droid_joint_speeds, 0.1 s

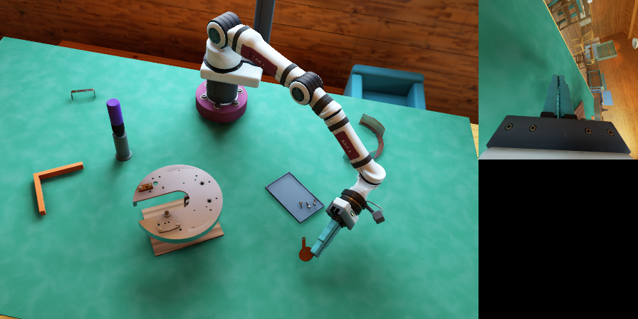R joints -56 87 37 -101 89 -148, 507 343 57, 81 -46 -36, 6 -55 83, 2. Camera 1067 175 1042, -63 -6 -77, -18 98 7

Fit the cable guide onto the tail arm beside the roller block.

[0.00, -0.07, 0.11, -0.01, -0.02, 0.05, 1.00]
